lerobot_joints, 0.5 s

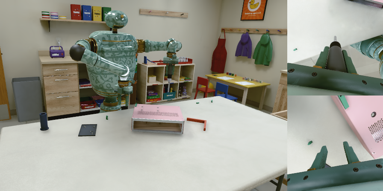R joints 99 37 -116 115 -122 79 -56, 405 -156 135, 0 1 -100, 92 38 0, 43. L joints 98 63 -84 123 133 -116 54, 397 272 292, 1 -1 -100, -71 -71 0, 33. Torso joints 345. Base. Camera 1471 -912 600, -72 63 -30, 65 76 4
{"right_j1.pos": 98.6, "right_j2.pos": 37.3, "right_j3.pos": -115.9, "right_j4.pos": 114.6, "right_j5.pos": -121.5, "right_j6.pos": 79.0, "right_j7.pos": -55.9, "right_grip.pos": 39, "left_j1.pos": 98.0, "left_j2.pos": 63.5, "left_j3.pos": -84.5, "left_j4.pos": 123.3, "left_j5.pos": 132.9, "left_j6.pos": -115.9, "left_j7.pos": 53.5, "left_grip.pos": 30, "t1.pos": 344.7, "forward.pos": 0.0, "left.pos": 0.0, "turn_left.pos": 0.0}

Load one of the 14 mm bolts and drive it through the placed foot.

{"right_j1.pos": 92.2, "right_j2.pos": 45.4, "right_j3.pos": -111.9, "right_j4.pos": 115.1, "right_j5.pos": -127.9, "right_j6.pos": 81.7, "right_j7.pos": -20.4, "right_grip.pos": 30, "left_j1.pos": 98.2, "left_j2.pos": 63.5, "left_j3.pos": -84.5, "left_j4.pos": 123.3, "left_j5.pos": 133.0, "left_j6.pos": -116.0, "left_j7.pos": 53.7, "left_grip.pos": 0, "t1.pos": 344.8, "forward.pos": 0.0, "left.pos": 0.0, "turn_left.pos": 0.0}
